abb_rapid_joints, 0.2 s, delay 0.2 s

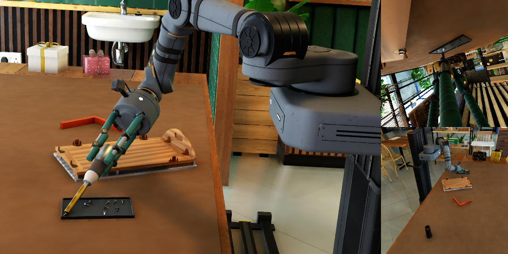R joints -38 95 77 77 21 93 -32, 516 -18 78, 35 81 -47, -91 17 -39, 37. Torso joints 761. Base. Camera 337 1227 528, -1 -96 -28, -100 -1 6
MoveAbsJ [-38.1,95.4,76.6,77.1,20.6,93.4,-32.1], vmax, fine, tool0;
g_MoveTo 36.6;
Set_torso [760.7];
Set_base [0.0,0.0,0.0];

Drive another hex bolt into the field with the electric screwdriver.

MoveAbsJ [-38.2,94.7,76.6,77.4,21.1,93.0,-29.4], vmax, fine, tool0;
g_MoveTo 19.7;
Set_base [0.0,-0.1,0.0];
